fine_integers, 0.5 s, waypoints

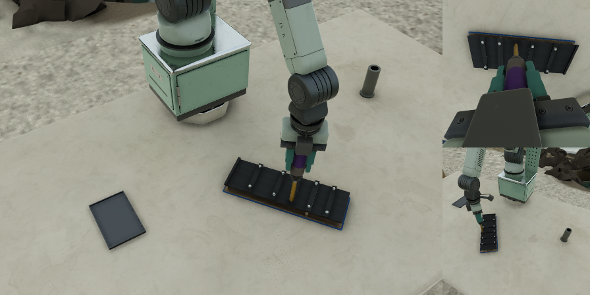R 485 -9 170, -1 0 -100, -64 -77 0, 33. Camera 944 -500 898, -59 36 -72, 53 85 -1
48458,-945,17017,29560,-10611,-136,3334

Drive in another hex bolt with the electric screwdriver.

48372,-875,16493,29534,-10607,-112,27
